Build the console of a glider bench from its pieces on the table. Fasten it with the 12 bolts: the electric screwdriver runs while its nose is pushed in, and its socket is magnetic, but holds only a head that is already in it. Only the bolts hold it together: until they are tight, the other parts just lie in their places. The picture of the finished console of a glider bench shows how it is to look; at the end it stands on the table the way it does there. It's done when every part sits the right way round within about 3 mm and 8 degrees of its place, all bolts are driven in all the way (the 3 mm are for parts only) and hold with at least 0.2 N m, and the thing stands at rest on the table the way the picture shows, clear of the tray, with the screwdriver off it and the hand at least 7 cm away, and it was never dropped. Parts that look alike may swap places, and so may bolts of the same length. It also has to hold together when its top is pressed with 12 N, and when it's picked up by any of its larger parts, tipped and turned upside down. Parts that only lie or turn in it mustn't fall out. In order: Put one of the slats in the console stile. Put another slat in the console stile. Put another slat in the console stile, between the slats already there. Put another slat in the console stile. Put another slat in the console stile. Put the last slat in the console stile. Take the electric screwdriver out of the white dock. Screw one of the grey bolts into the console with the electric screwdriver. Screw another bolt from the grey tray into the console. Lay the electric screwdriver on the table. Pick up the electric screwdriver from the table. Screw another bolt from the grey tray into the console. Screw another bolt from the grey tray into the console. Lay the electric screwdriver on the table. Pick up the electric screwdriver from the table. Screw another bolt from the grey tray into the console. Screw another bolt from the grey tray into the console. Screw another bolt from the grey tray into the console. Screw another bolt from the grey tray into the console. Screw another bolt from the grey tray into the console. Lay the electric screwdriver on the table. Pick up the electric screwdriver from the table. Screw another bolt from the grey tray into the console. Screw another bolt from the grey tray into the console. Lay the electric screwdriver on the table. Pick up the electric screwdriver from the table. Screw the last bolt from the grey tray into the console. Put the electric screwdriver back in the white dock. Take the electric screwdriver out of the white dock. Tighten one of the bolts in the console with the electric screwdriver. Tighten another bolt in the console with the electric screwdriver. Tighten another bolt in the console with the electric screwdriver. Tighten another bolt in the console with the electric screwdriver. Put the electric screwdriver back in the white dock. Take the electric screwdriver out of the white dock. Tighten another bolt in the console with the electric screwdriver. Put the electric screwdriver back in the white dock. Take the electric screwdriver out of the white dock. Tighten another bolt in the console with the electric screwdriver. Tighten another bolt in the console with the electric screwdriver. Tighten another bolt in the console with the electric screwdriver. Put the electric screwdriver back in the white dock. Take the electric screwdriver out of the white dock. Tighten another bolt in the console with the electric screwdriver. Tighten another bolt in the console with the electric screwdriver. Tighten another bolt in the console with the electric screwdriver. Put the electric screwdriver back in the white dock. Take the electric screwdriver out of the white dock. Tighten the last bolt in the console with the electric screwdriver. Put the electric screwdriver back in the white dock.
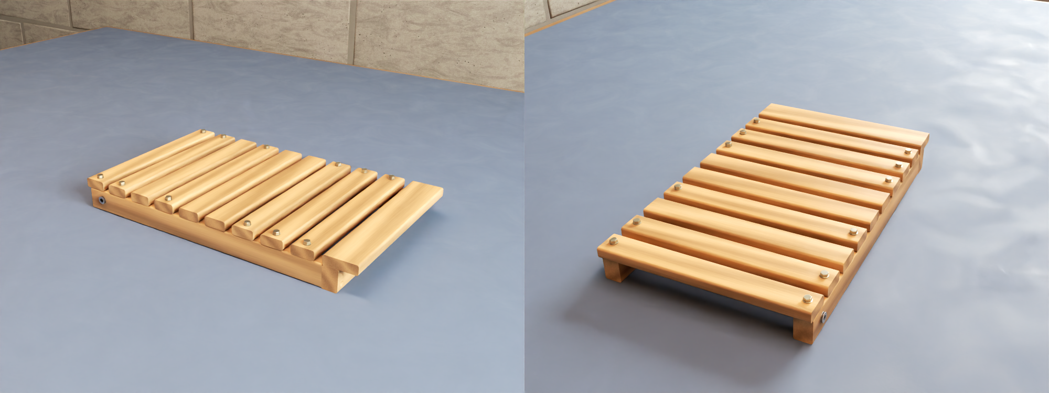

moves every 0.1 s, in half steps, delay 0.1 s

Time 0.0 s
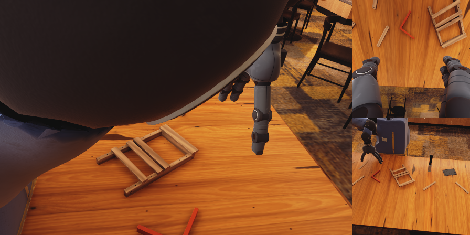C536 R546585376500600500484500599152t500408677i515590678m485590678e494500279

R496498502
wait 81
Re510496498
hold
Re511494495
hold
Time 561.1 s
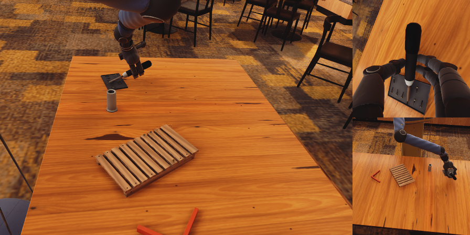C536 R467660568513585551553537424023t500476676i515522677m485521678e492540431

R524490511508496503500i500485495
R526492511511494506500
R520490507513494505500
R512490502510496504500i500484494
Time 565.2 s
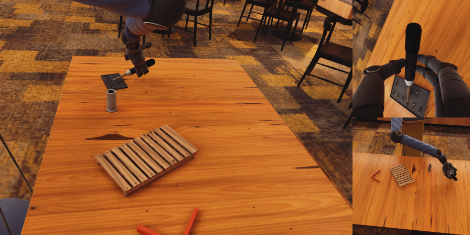C536 R470658569507580560554547430023t500476676i515522678m485521678e495541423

R487504495
hold
hold
hold
hold
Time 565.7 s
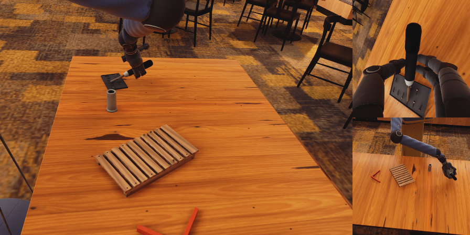C536 R468660568507580560554547431023t500476676i515522678m485521678e494543423

hold
R496496500
R491498499
R490498498
R492500497
R495502498
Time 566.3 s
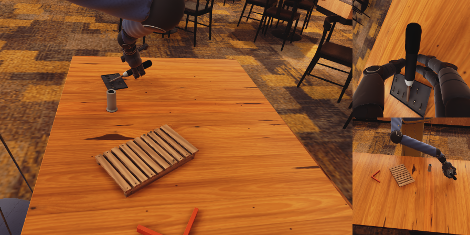C536 R467660568507580560554547431023t500476676i515522678m485521678e494543423

hold
R496496500
hold
hold
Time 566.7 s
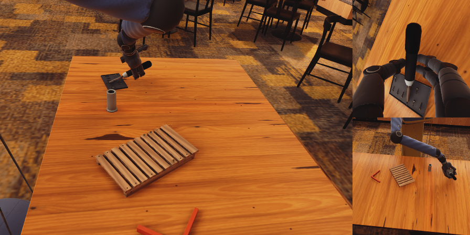C536 R467661568507580560554547431023t500476676i515522678m485521678e494543423

hold
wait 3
R496496500
hold
Rm500481493
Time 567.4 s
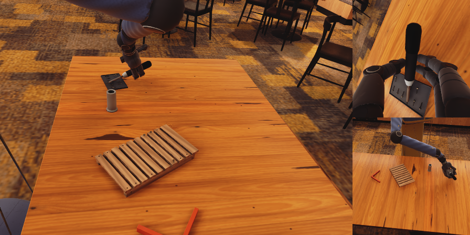C536 R467661568507580560554547431023t500476676i515522678m485521678e494543423

hold
hold
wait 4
R495496498
hold
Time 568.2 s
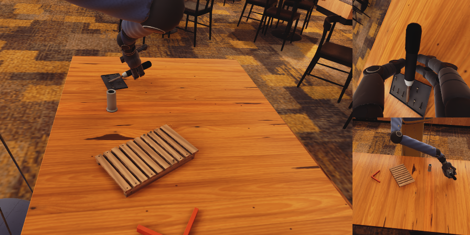C536 R467660568507580560554547430023t500476676i515522678m485521678e494543422

hold
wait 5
R501496502
R507494506
R519490509505498502500
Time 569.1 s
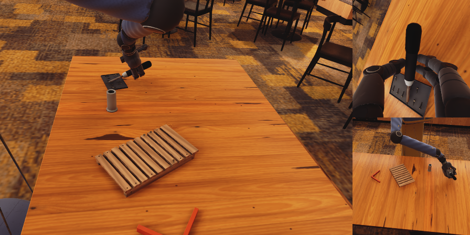C536 R467660568507580560554547431023t500476676i515522678m485521678e494543423

R526488511510496504500
R525490507513494505500
R518492506513496505500
R508494503508498503500
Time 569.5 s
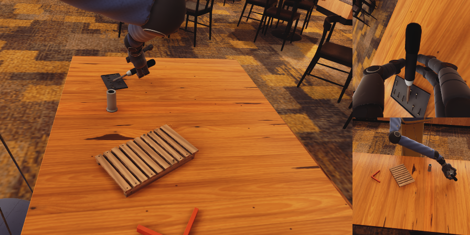C536 R472659570503576565555554436023t500476676i515522678m485521678e495544419

hold
hold
hold
hold
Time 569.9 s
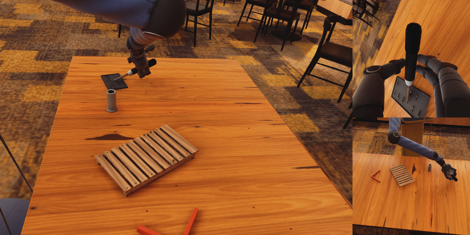C536 R473659571501574567555556437023t500476676i515522678m485521678e495545417

hold
hold
hold
hold
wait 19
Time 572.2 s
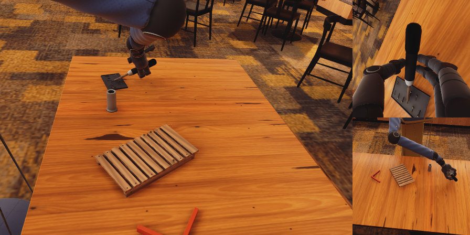C536 R473659570501574567555556437023t500476676i515522678m485521678e495545417

hold
R498490501
R497470499
R500448496502502504500
R505430485503510512500
R510422472502518521500
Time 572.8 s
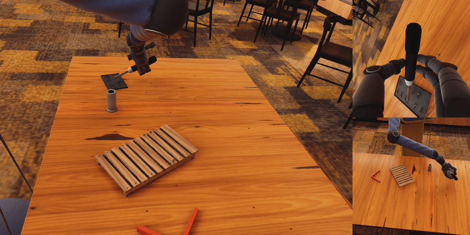C536 R473651570501574568552557437023t500476676i515522678m485521678e497541413

R517422462504522529500e519478438
R522434454505528537500
R528452443505536548500
R531470430506540556500
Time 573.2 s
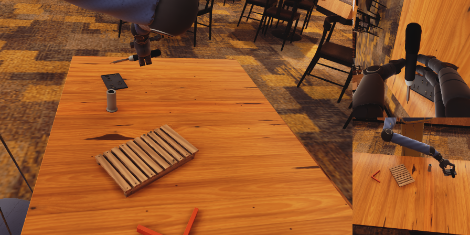C536 R477638562498572570529567432023t500476676i515522678m485521678e500538401

R529486425506542560500i500483494
R524492424504544561500
R521494426502542562500e485532402
R520490429502540562500
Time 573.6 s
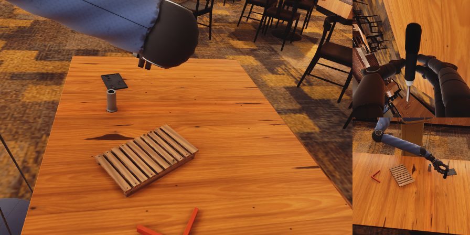C536 R484633544490566575468569435023t500476676i515522678m485521678e498547372

R520486430500536561500
R519484433498534557500
R519478438499532555500
R515478439497530555500
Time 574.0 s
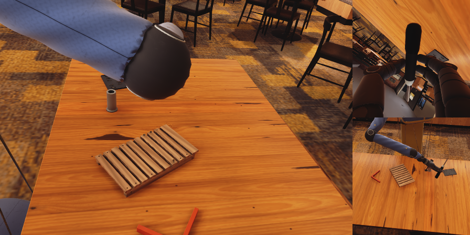C536 R488631530483560578429548448023t500476676i515522678m485521678e495550358

R513482438496530558500
R513488438496530558500e477508436
R515498437496528556500
R515502437495526554500
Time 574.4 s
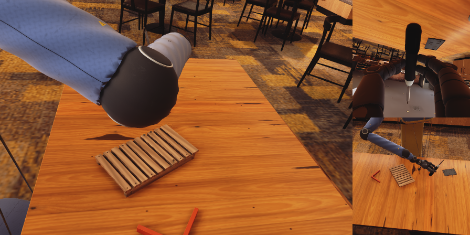C536 R492628516477554581406510467023t500476676i515522678m485521678e490552343

R515502439493524555500
R519498442493524555500
R518500445493522555500
R513502444491520556500
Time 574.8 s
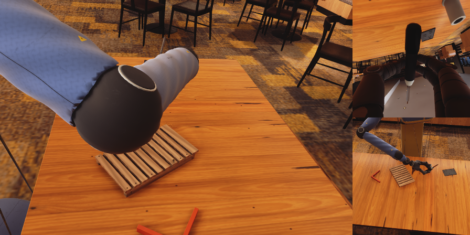C536 R496628501472546584408463489023t500476676i515522678m485521678e483555329

R511506443490520554500i500484494
R509510444490520554500e479508466
R513512444491518551500
R516508445491516551500
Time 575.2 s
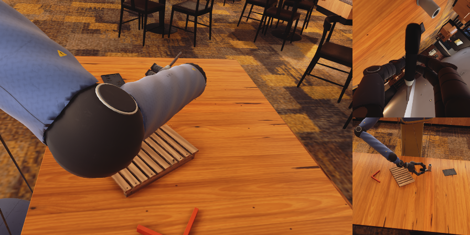C536 R499630490467540585428431504023t500476676i515521678m485521678e479557322

R517504447490516552500
R520502446489516555500
R519496442488514557500m500482493
R515492439486514560500
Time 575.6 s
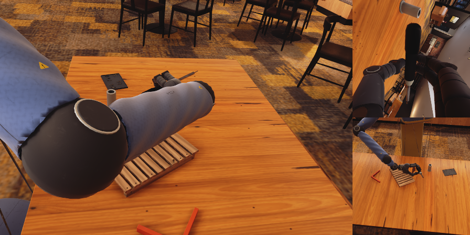C536 R504632476463532587468407520023t500475676i515521677m485520678e474559315

R516486436485514561500
R518484434484512564500
R524480433484510565500
R527478432483510568500e493496488
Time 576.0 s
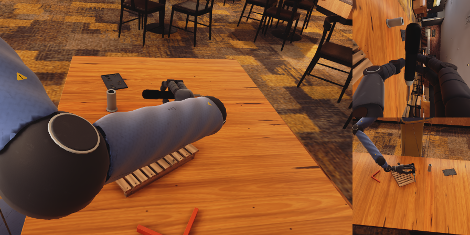C536 R507630463459525588510405531023t500475676i515521677m485520678e470559310

R529470429480508570500
R526462428480506570500
R525460431480506570500
R526464433480504570500
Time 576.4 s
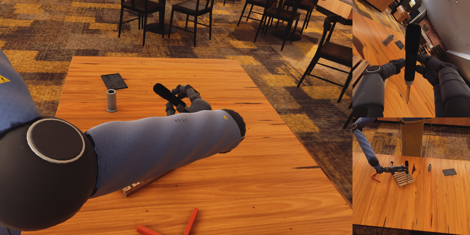C536 R515623445455513588562434542023t500475676i515521677m485520678e467558305

R528474434480502570500
R527488436479500568500
R521506443482498560500
R514518457485496547500
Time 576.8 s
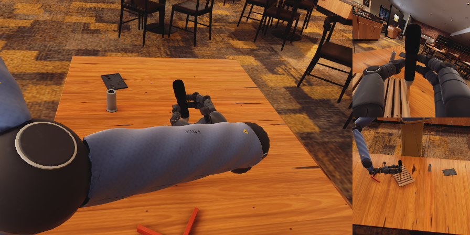C536 R520619432453505588585476547023t500476676i515521677m485521678e468558305

R503524477492498527500
R498522494498498510500
R492512501
hold
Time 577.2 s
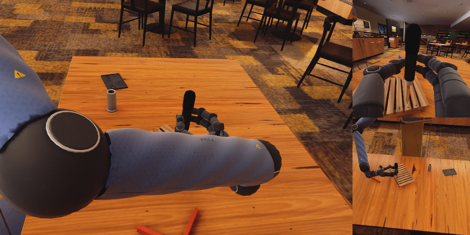C536 R523625425451499587587500549023t500476676i515521677m485521678e472558311

hold
hold
hold
hold
hold
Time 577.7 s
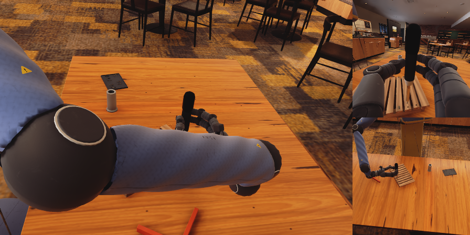C536 R523625425451499587587499549023t500476676i515521677m485521678e473557312

hold
hold
hold
hold
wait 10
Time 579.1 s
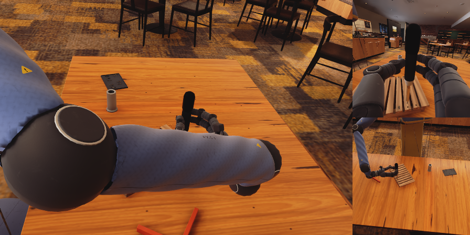C536 R523625425451499587587499549023t500476676i515521677m485521678e473557312

hold
hold
hold
Rt500522491
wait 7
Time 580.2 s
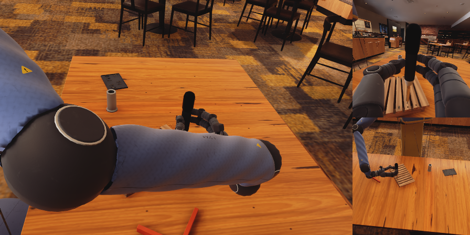C536 R523625425451499587587499549023t500476676i515521677m485521678e473557312

hold
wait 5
R496496502
R501502502498500501500
R502506504
